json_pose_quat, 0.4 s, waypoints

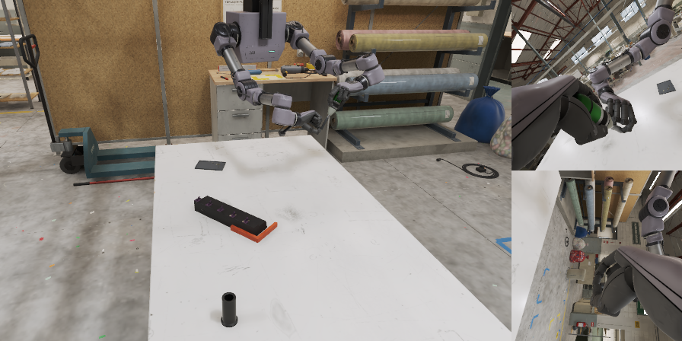R 648 0 269, 55 66 -51, -65 72 24, 0, tips 15 40 108, 21 51 109, 5 44 66, -12 42 59, -27 39 54. L 649 54 385, -6 -47 -88, 8 88 -47, 29, tips 14 -24 124, 22 -68 125, 5 -68 125, -12 -43 56, -28 -40 51. Base. Camera 1844 -993 831, -78 43 -45, 47 88 2
{"right": {"position": [0.648, 0.000, 0.269], "rotation": [0.415, -0.259, 0.829, 0.272], "gripper": 0.000, "thumb": [0.015, 0.040, 0.108], "index": [0.021, 0.051, 0.109], "middle": [0.005, 0.044, 0.066], "ring": [-0.012, 0.042, 0.059], "little": [-0.027, 0.039, 0.054]}, "left": {"position": [0.649, 0.054, 0.385], "rotation": [0.020, -0.045, -0.969, 0.243], "gripper": 0.029, "thumb": [0.014, -0.024, 0.124], "index": [0.022, -0.068, 0.125], "middle": [0.005, -0.068, 0.125], "ring": [-0.012, -0.043, 0.056], "little": [-0.028, -0.040, 0.051]}, "base": [0.000, 0.000, 0.000]}

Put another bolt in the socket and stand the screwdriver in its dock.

{"right": {"position": [0.646, 0.001, 0.270], "rotation": [0.413, -0.255, 0.831, 0.271], "thumb": [0.016, 0.044, 0.106], "index": [0.021, 0.047, 0.107], "ring": [-0.011, 0.042, 0.059]}, "left": {"position": [0.649, 0.055, 0.386], "gripper": 0.014, "thumb": [0.018, -0.054, 0.114], "index": [0.022, -0.055, 0.121], "middle": [0.004, -0.052, 0.119]}, "base": [0.000, 0.000, -0.001]}
